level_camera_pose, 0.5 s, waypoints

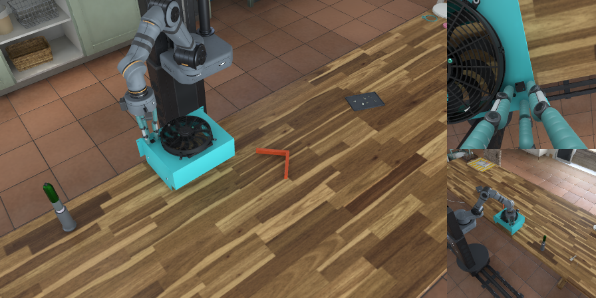R -314 1054 1078, 4 100 -6, -39 -4 -92, 27. Base. Camera 1205, -3 72 69, 100 4 0
R422763520504600494461496408027 B500500500

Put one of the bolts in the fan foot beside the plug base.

R428750521503600494468496405028
